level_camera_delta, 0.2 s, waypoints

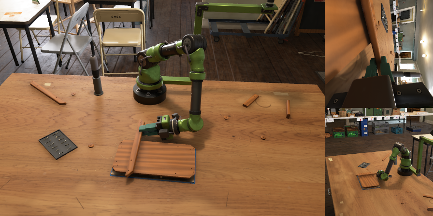R -73 791 860, -96 26 10, -26 -97 3, 13. Camera 830, 1 61 79, 100 -1 0

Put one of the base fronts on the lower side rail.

R500500500500500500517
